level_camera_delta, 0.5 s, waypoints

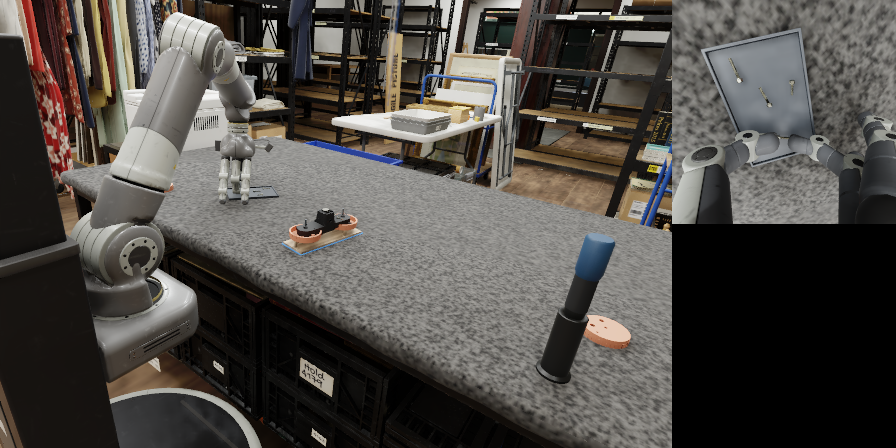R -268 417 1165, 1 99 -14, 9 -14 -99, 9, tips 0 -18 158, 30 103 172, 0 15 160, -30 104 172. Base. Camera 427, 3 40 92, 100 -7 0

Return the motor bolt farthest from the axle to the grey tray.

R500500500500500500506t500497500i500500501m500504500r500499500
